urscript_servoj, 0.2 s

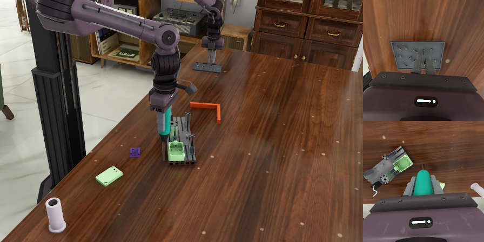R joints 107 47 -124 89 -68 11 -48, 524 -299 211, 1 -1 -100, -1 -100 1, 36. L joints 74 66 -117 53 -50 18 1, 418 608 43, 0 0 -100, 100 9 0, 9. Torso joints 800. Base. Camera 901 -1229 873, -27 79 -54, 93 35 4
servoj([1.8630, 0.8205, -2.1595, 1.5620, -1.1937, 0.1948, -0.8442]) # right
rq_move(171) # right
servoj([1.2832, 1.1469, -2.0483, 0.9230, -0.8768, 0.3184, 0.0097]) # left
rq_move(234) # left
set_torso([0.800])
set_base([0.000, 0.000, 0.0000])

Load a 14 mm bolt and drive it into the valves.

servoj([1.8656, 0.8227, -2.1587, 1.5652, -1.1950, 0.1942, -0.8436]) # right
rq_move(194) # right
servoj([1.2653, 1.1392, -2.0463, 0.9158, -0.8602, 0.3148, 0.0178]) # left
rq_move(233) # left
set_base([0.000, 0.000, -0.0002])
